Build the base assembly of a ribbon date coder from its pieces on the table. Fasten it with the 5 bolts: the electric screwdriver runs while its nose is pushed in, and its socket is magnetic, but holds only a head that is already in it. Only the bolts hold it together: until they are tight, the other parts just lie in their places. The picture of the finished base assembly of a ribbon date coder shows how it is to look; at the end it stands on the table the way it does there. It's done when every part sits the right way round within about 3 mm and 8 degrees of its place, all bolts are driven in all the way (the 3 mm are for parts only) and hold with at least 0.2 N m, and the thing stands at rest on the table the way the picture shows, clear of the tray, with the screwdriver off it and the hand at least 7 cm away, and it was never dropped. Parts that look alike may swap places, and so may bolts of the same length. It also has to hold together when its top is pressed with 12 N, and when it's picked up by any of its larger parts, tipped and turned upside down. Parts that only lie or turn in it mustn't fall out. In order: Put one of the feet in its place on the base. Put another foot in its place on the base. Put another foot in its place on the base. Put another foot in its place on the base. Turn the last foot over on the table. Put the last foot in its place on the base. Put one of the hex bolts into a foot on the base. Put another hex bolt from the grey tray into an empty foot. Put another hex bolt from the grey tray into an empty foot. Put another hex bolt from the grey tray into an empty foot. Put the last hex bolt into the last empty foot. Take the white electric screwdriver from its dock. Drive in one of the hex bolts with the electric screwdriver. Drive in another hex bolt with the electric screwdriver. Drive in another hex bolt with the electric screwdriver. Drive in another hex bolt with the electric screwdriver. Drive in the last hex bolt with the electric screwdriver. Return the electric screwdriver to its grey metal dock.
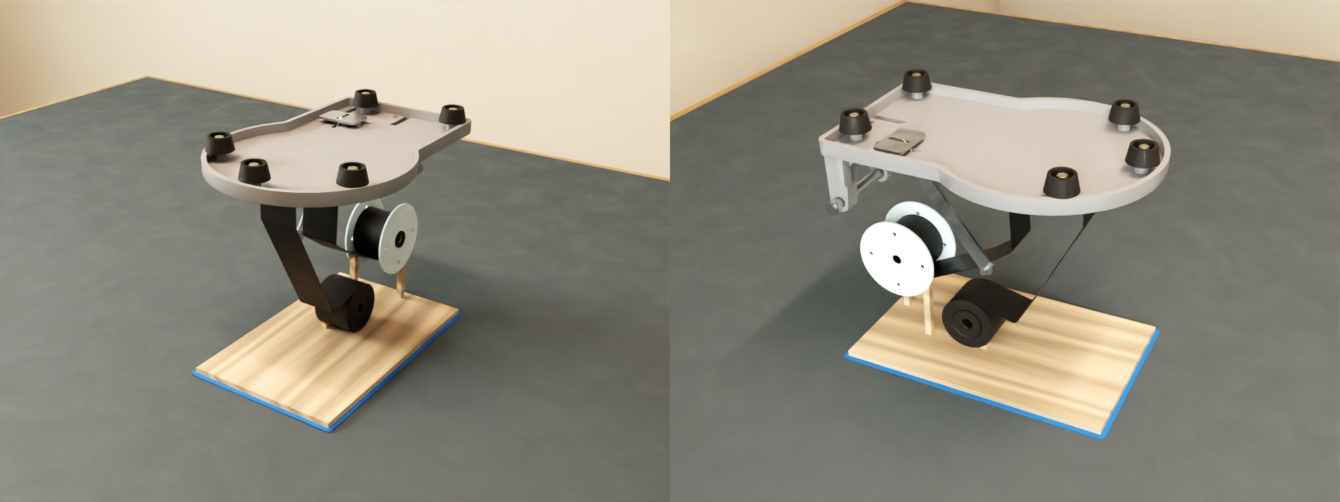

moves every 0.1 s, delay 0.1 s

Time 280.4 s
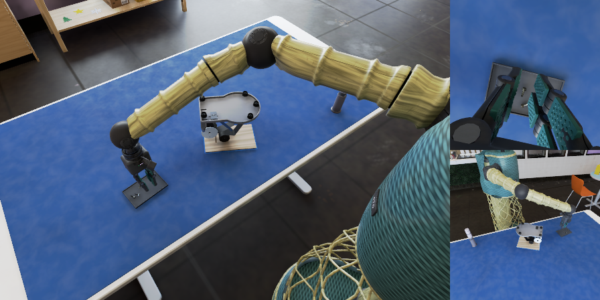C552 R425728384510599490425500433022e521622431

R500520499
R500510500
hold
hold
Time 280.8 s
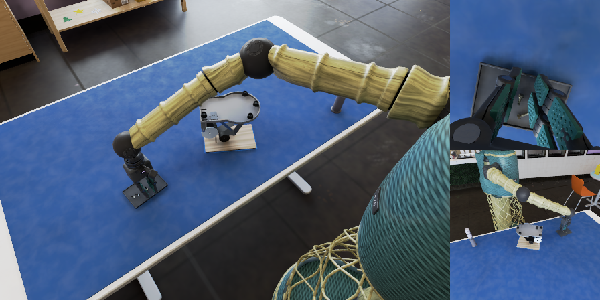C552 R424737383509599490425500434022e520628428

hold
hold
hold
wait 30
R500501499500500500496
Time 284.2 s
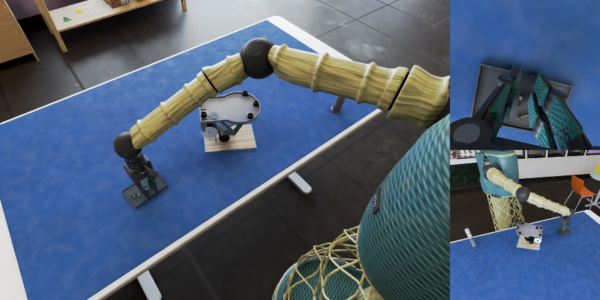C552 R424737383509599490425500434022e520628429

R500504499500499500500
R500506499500498500500
R500506499
R501504499
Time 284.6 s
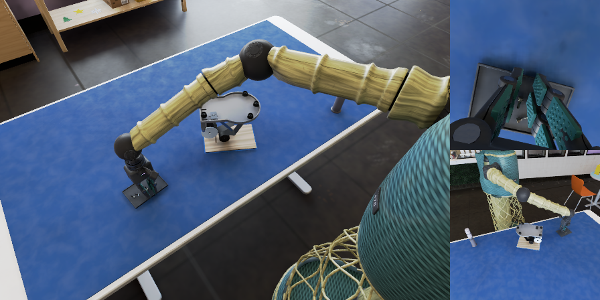C552 R424739383509599490426500433018e519629428

hold
R500500500
R500500500500500500482
hold
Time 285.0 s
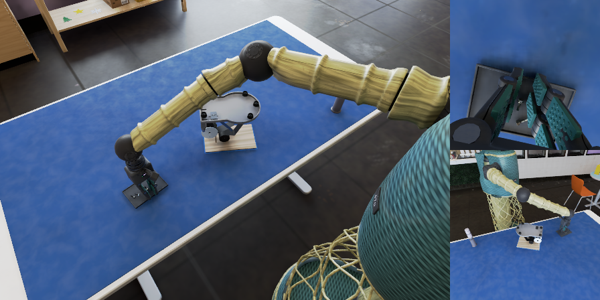C552 R425740383509599490426500433018e519629428

R500500500
hold
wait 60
R500496500
R500488500
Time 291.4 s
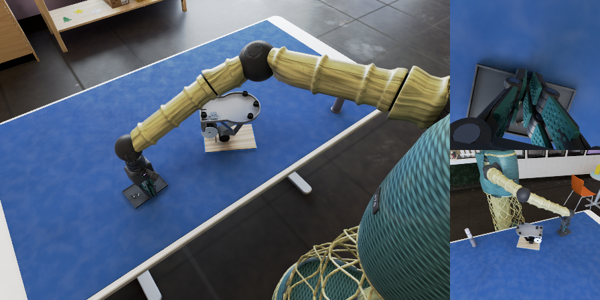C552 R425740383509599490426500433008e519629428

R501477501
R503466502e505480511
R505457504499500499500
R508452508498501498500
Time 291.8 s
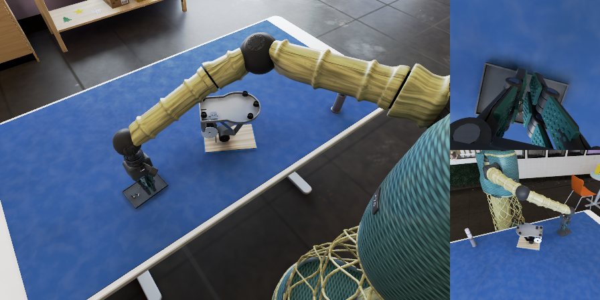C552 R425731383509599490426500433008e521623431

R512450512496503496500e515474522
R516451515494505494500
R519453517491506493500
R522456520489508491500e524491528
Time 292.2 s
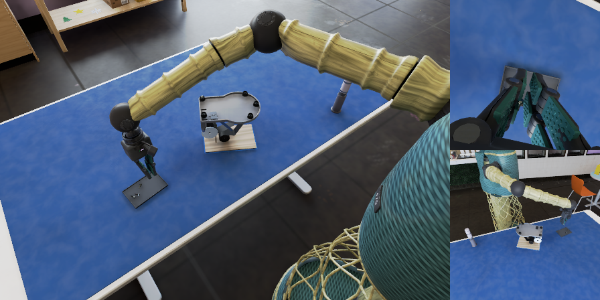C552 R430710388512598484423499436008e527611440

R524458524486510489500
R525462527484511488500
R526463530483511489500
R529468532482511489500e534508533
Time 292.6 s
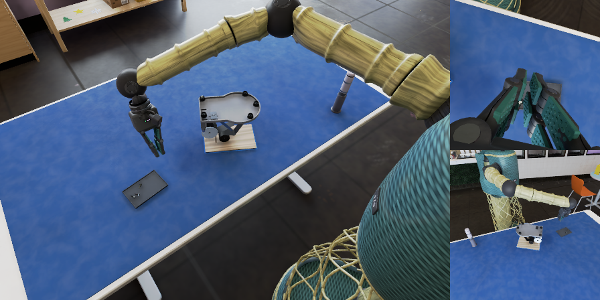C552 R439694396520592467416499446008e538608453

R531471534481511490500
R532475536481512491500
R533480535480512492500e543517531
R533480536480511493500
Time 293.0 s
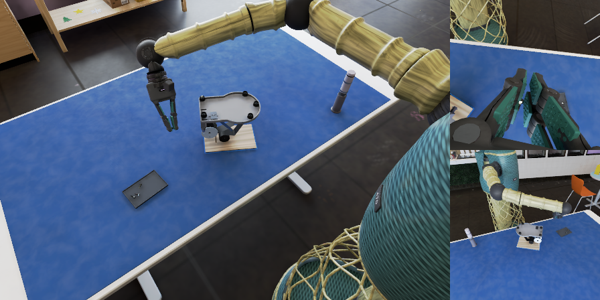C552 R453678412524574438407499463008e555610467

R533482536480511493500
R535483537480511494500
R538489537480511495500e552520524
R538491538480511497500
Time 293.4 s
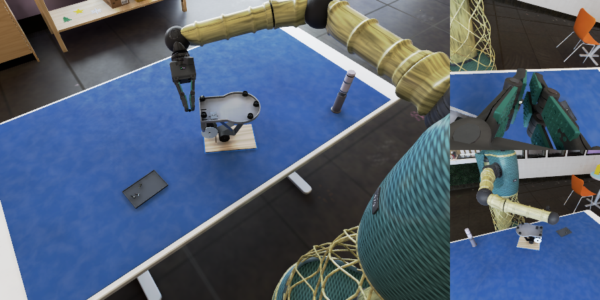C552 R467670428517551416402500479008e575616479

R537494538480511497500
R536496538481511498500
R537498537482510499500
R539500536484509500500
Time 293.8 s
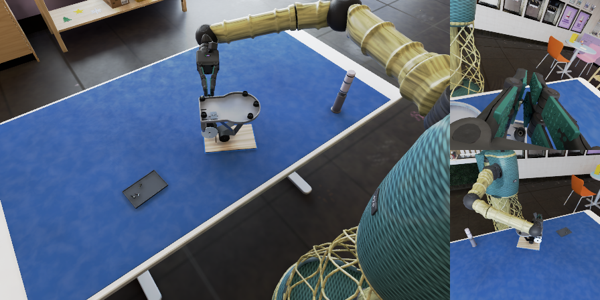C552 R483667444503525403400500496008e597624487

R540504536487507500500
R541507537490505500500
R539511536493504500500
R537517533496502500500
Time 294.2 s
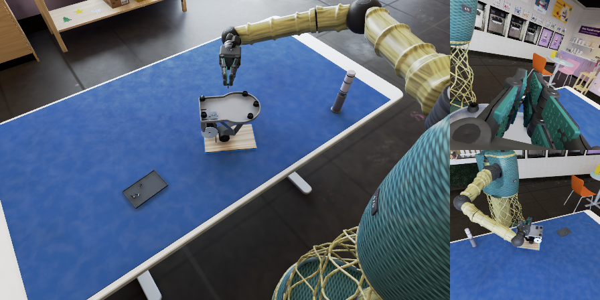C552 R500668460492506400400500508008e616627491

R532521528e518509500
R523524519499500500500
R514523510
R506516503
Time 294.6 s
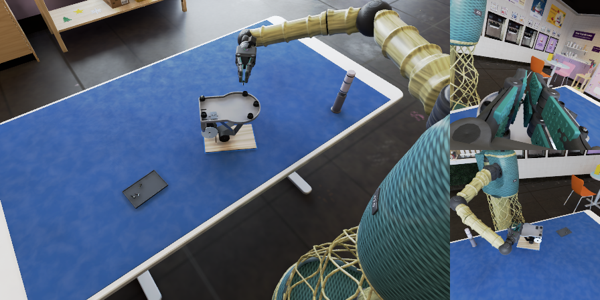C552 R514677472490502401401500510008e624631491

R502510499
R500505498
R499503498
hold
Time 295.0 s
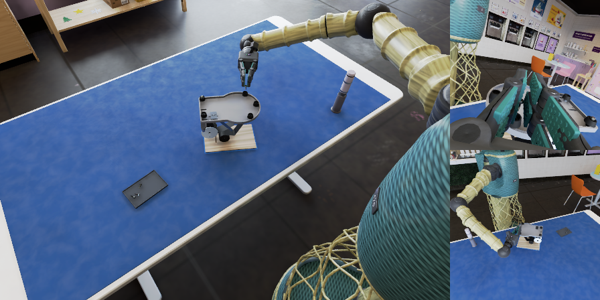C552 R516682474490502401401500510008e624632491

R500501499
R500501500
R500501500
R500501499
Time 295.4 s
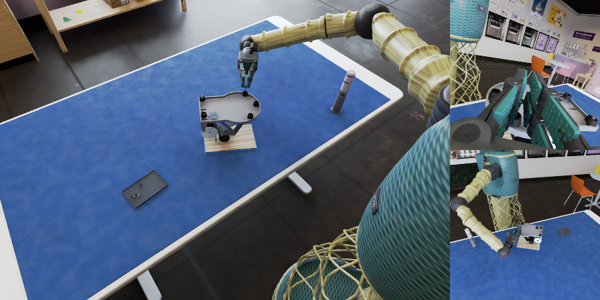C552 R516683473490502401401500510008e623633491

hold
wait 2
R500499499
hold
hold
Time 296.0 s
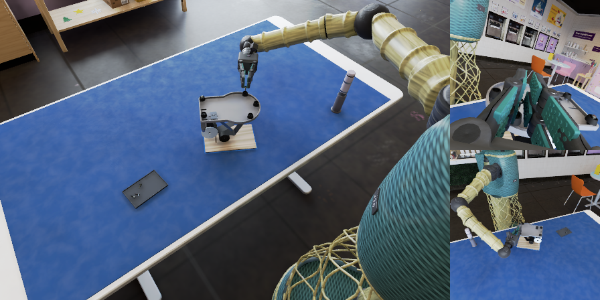C552 R516683473490502401401500510008e623633491

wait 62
R500500499
R500502499
R500504499
R500505499
R500504499
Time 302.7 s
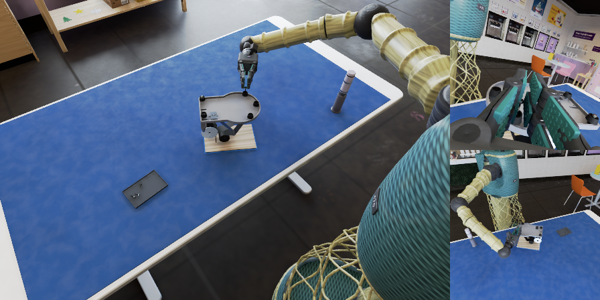C552 R516684473490502401401500510008e623633491

R500503499
R499502499
R499502499
R500502498
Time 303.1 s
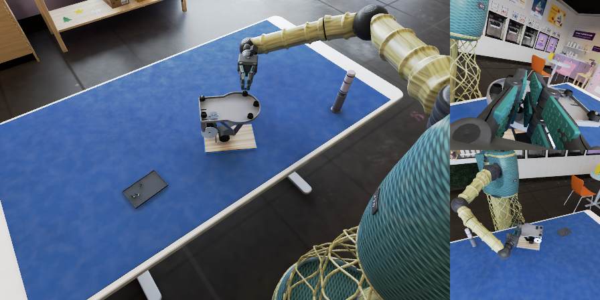C552 R516686473490502401401500510008e622634490

R500502498
R500502499
R500502499
R500502499
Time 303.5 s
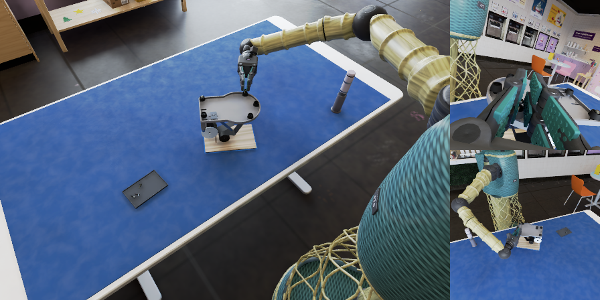C552 R516687473490502401401500510008e622634490

R500501499
R500501499
hold
hold
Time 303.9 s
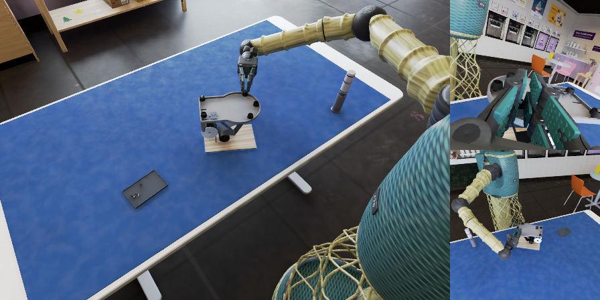C552 R516688473490502401401500510008e622634490

hold
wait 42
R500499499500500500514
R500499499500500500507
hold
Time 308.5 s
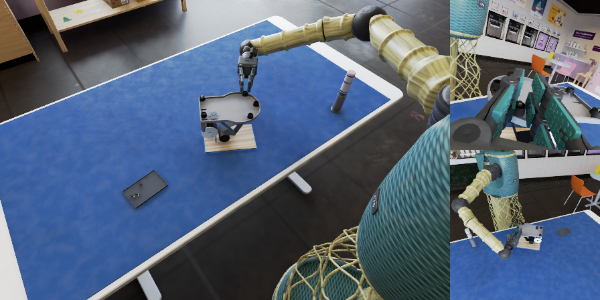C552 R516688473490502401401500510024e622634490

hold
hold
hold
hold
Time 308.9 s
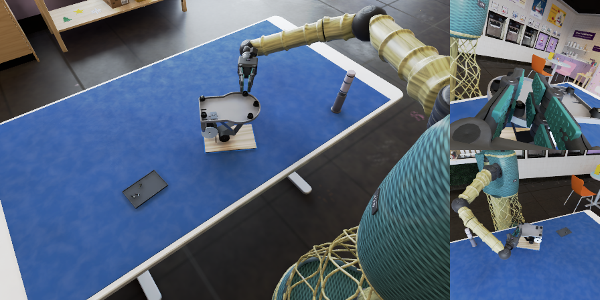C552 R516688473490502401401500510015e622634490

hold
hold
hold
hold
